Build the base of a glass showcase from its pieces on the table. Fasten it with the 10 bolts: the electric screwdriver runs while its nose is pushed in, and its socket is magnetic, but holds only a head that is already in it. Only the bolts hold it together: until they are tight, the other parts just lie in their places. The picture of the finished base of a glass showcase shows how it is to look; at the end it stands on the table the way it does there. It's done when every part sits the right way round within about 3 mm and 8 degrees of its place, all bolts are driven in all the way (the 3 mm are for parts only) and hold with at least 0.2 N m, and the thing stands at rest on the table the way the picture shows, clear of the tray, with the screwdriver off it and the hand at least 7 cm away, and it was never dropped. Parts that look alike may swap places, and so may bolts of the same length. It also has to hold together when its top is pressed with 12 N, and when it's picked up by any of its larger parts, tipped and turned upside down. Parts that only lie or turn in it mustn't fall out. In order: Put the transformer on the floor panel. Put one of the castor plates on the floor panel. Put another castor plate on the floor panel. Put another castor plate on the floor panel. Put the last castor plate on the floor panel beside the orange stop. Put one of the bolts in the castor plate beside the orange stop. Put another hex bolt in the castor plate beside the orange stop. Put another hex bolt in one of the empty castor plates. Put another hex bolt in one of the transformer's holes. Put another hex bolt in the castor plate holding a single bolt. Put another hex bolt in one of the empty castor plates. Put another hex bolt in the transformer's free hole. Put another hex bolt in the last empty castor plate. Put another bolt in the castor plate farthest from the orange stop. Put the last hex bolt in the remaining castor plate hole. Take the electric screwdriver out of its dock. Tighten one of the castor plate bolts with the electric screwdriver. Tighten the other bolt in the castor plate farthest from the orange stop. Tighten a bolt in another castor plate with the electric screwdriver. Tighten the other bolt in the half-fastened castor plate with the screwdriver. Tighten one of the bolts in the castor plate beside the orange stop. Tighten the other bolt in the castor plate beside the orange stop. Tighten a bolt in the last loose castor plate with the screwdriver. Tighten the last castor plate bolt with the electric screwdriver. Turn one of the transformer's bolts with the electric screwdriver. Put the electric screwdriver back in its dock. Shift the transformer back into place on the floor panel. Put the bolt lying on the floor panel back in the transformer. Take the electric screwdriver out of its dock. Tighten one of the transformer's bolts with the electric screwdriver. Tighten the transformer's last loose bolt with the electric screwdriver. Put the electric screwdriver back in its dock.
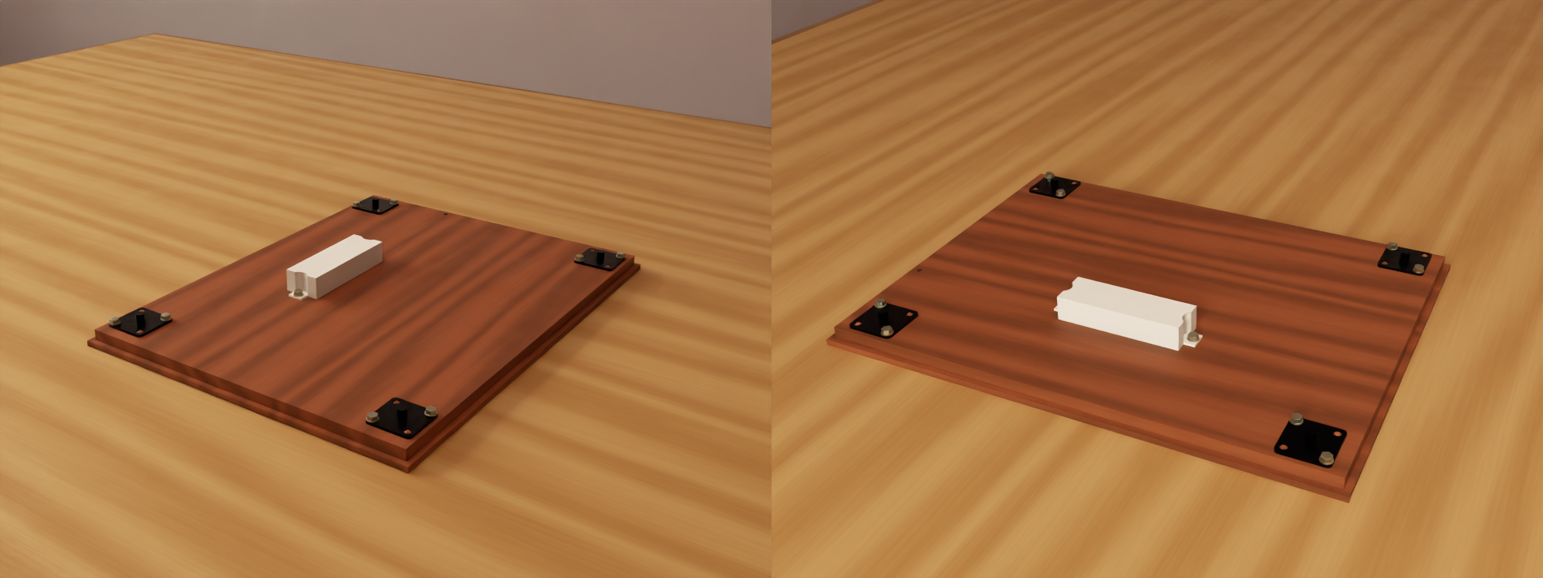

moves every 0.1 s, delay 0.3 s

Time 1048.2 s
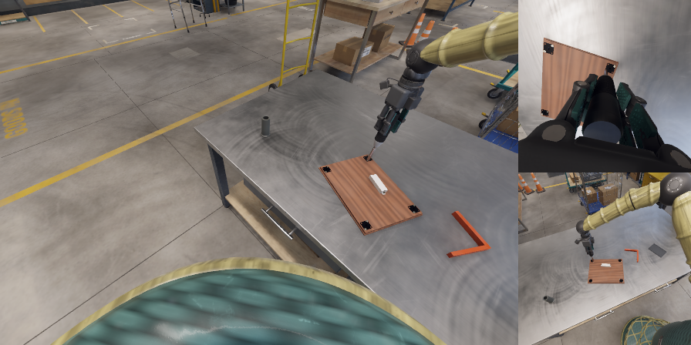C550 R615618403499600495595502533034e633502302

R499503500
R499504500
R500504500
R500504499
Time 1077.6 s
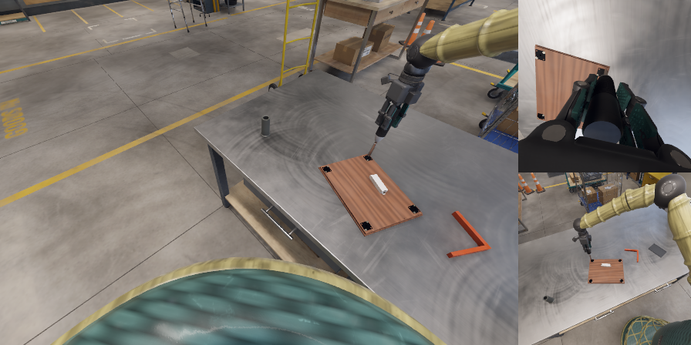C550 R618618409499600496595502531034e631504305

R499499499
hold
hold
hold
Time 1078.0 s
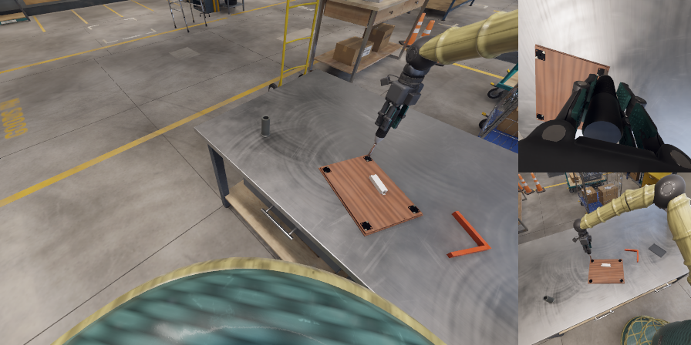C550 R618619409500600496595502531034e631504306

hold
hold
hold
R499498500
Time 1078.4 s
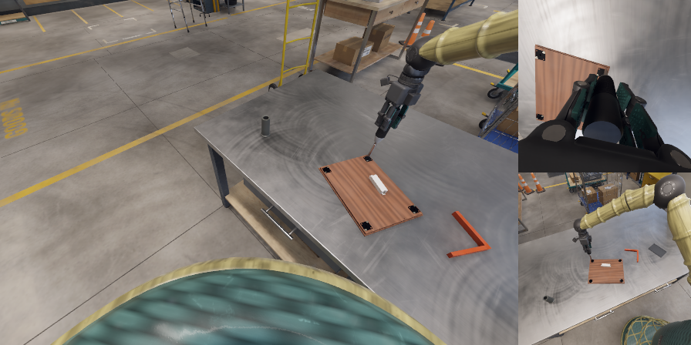C550 R618619409500600496595502531034e631504306

hold
R499499500
hold
R499500499
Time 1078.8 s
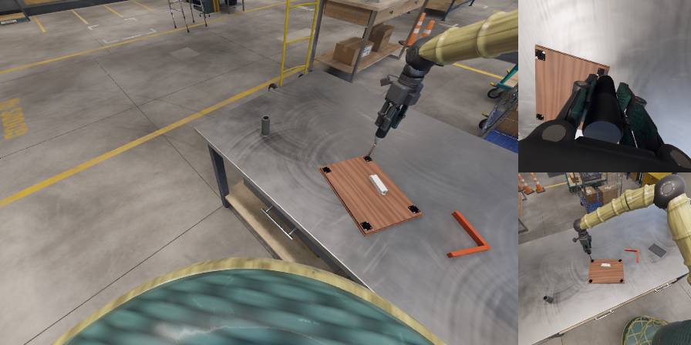C550 R618619409500600496595502531034e631504306

hold
R500501500
R500502500
R500503500
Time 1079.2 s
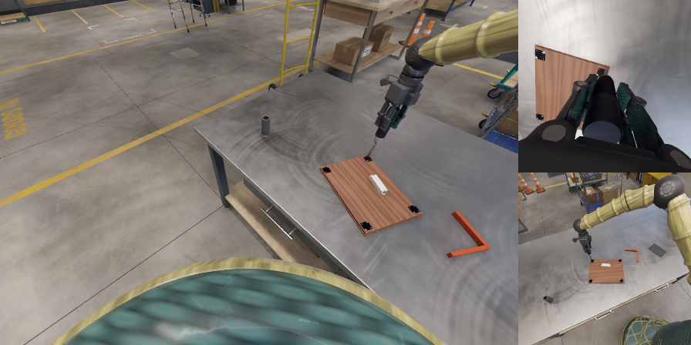C550 R618619409500600496595501531034e631504306

R499504500
Re503505501
R499504500
R500504499
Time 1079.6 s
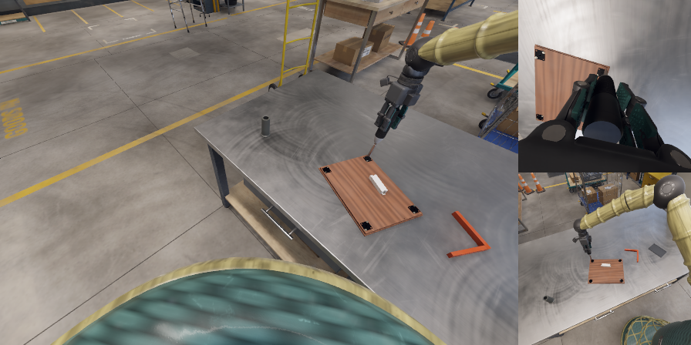C550 R618619409500600496595502531034e631505306

hold
R500503500
hold
hold
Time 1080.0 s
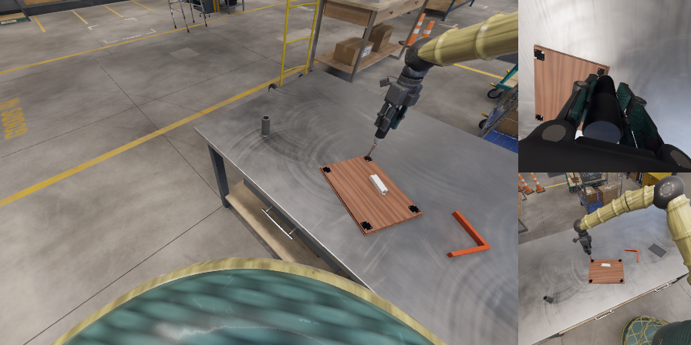C550 R618620409500600496595502531034e632505306

hold
R499504500
hold
hold
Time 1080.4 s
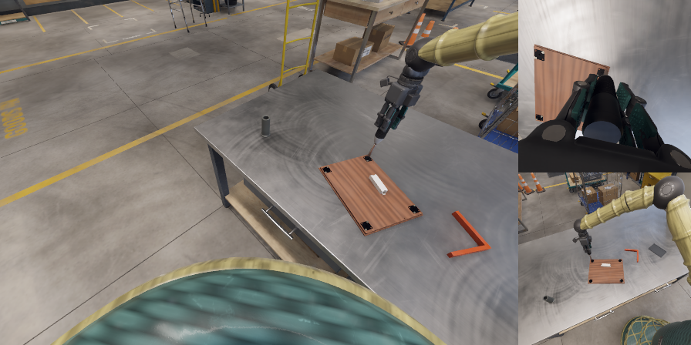C550 R619620409499600496595502531034e632506306

hold
hold
hold
hold
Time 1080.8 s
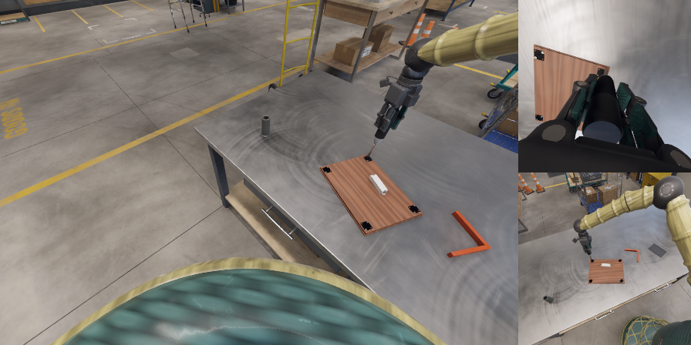C550 R618620409500600496595502531034e632506307

hold
R500504500
hold
hold
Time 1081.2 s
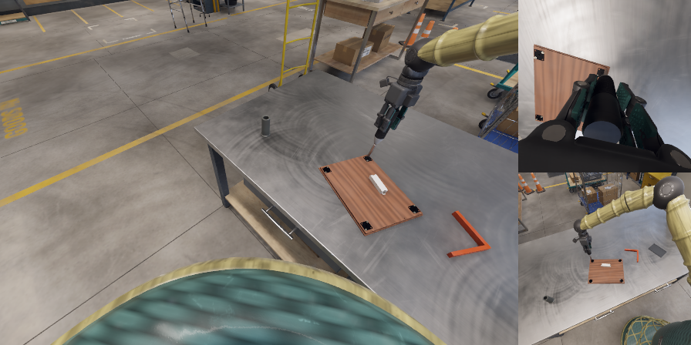C550 R618620409500600496595502531034e632506307

R499503500
hold
hold
R499504500
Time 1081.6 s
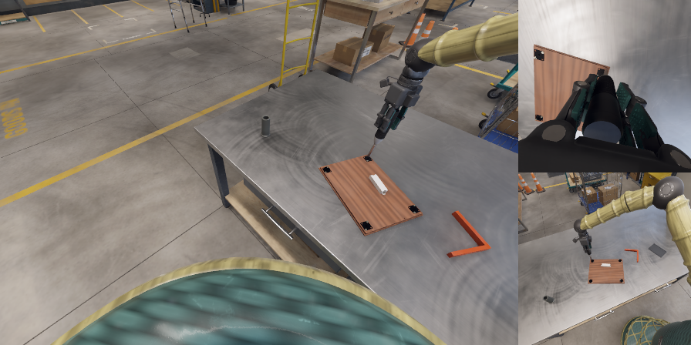C550 R619620409499600496595502531034e632506307

hold
hold
R499504500500500500500
hold
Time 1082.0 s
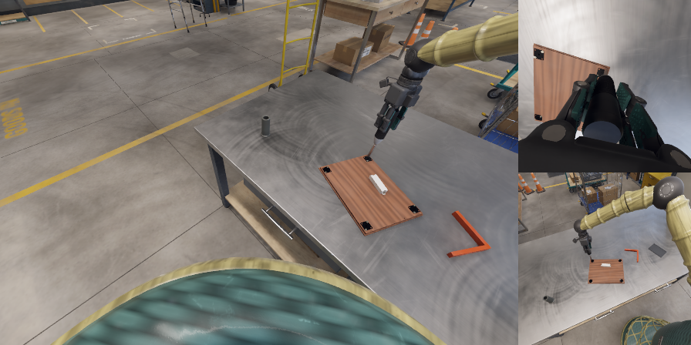C550 R618620409500600496595502532034e632506307

R500504500
hold
R500505500
R499505500
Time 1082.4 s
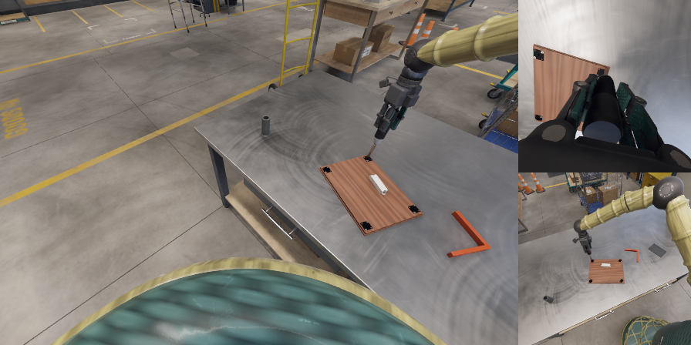C550 R618620409500600496595502532034e632506307

hold
hold
hold
hold
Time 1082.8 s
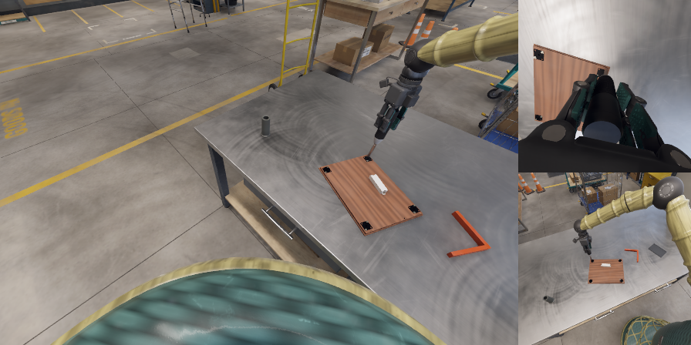C550 R618620409500600496595502532034e632506307

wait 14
R500504500
R500502500
R502501501500500502500
R506500502499500504500
R511501503497500508500
R516503505496501511500
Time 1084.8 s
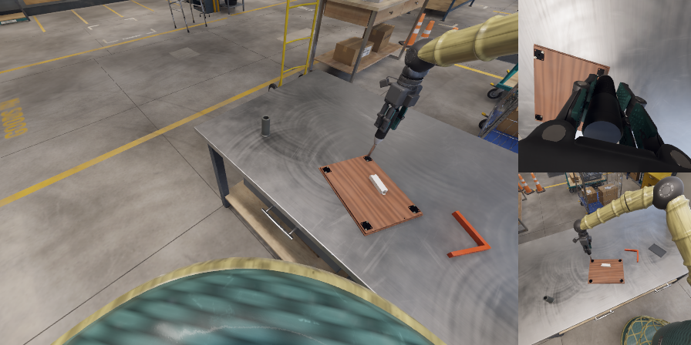C550 R619620409499600495595502532034e632506307

R519504506496501513500
R520505506496501514500
R519506506496501514500
R519508506496501513500
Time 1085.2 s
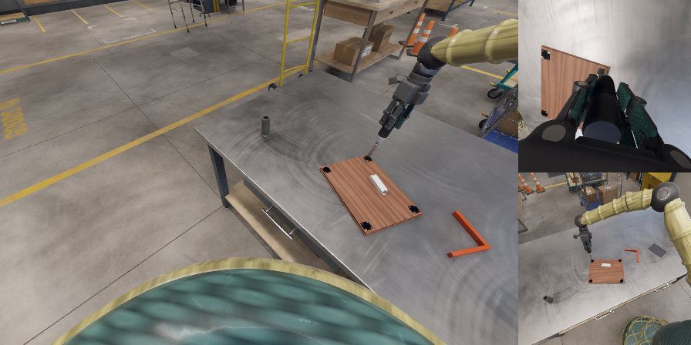C550 R624620411485598490594517531034e638513307

R517507505497500511500
R513506504498500508500
R508501503499501504500
R503495502500500501500
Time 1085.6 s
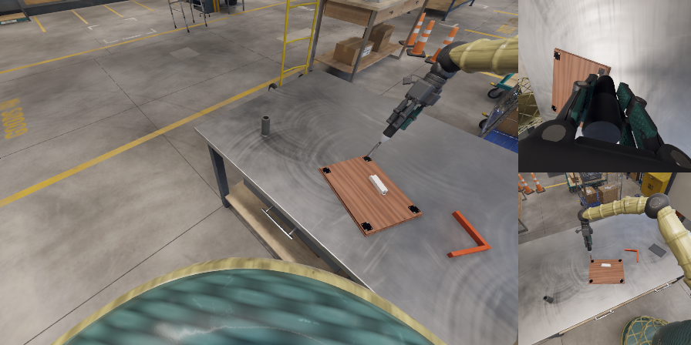C550 R633622414464592484588539528034e644527310

R500488500
R499481499
R499480499
R498482500
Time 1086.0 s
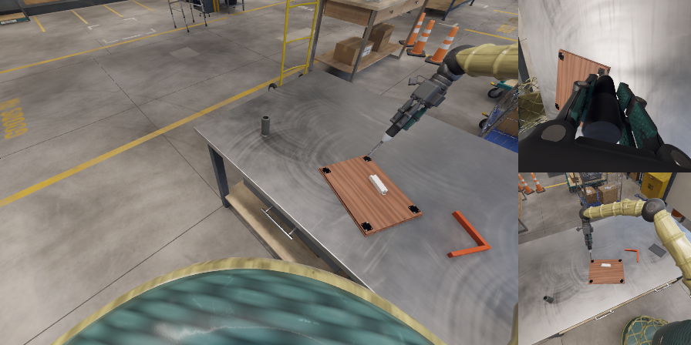C550 R636622415458589482585546527034e645534312

R496487499500496499500
R492491498501491498500e497496501
R486493496502485496500
R481494493503478495500
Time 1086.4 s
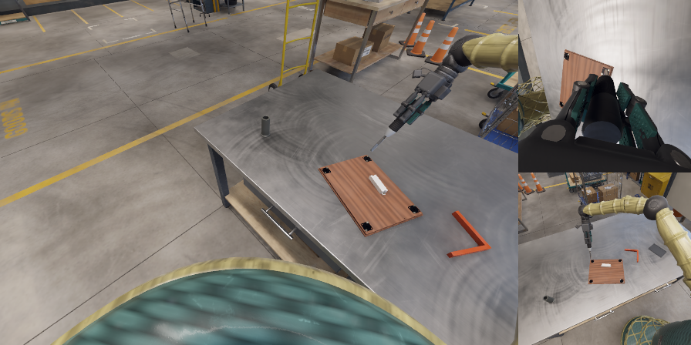C550 R636615415458589482585545528034e645530310

R476493491504473494500
R473493487505471493500
R473493483506470494500e496478491
R474493480506470495500
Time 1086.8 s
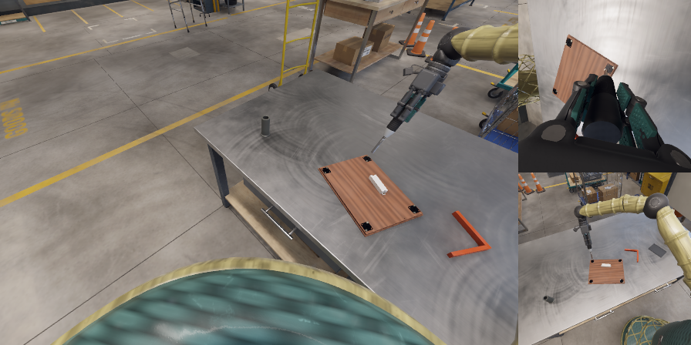C550 R630613412470592476577538551034e642527311

R476494477507469496500
R478495475507469496500e509482478
R480496472508470497500
R482496470508470499500
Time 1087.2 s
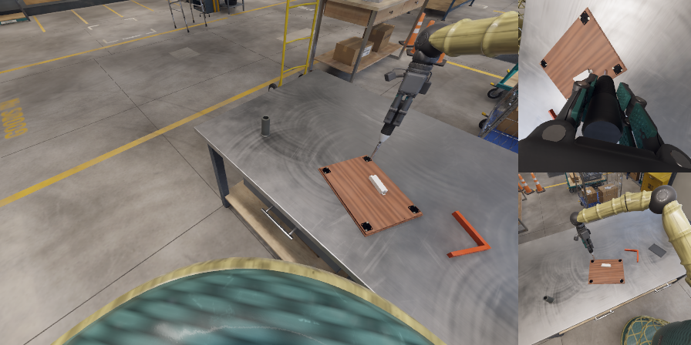C550 R618612405490597476549525583034e640517307

R484498469507470500500
R486501469507471500500e521498469
R490504472507475501500
R494506478505480502500
